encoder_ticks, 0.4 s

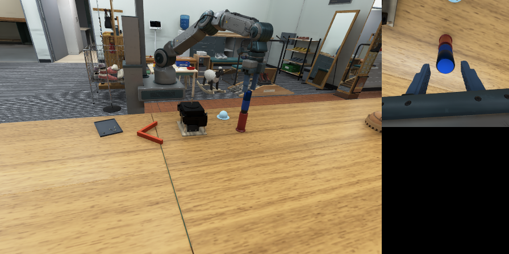R joints 50 51 -37 55 28 81 -13, 326 -598 213, -1 0 -100, 92 40 -1, 52. Torso joints 453. Base. Camera -184 -1333 458, 28 84 -47, 95 -29 6
2612,2633,1623,2673,2368,2974,1896,52,453,0,0,2048

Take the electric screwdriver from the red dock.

2603,2651,1637,2737,2375,2896,1883,52,453,0,0,2048
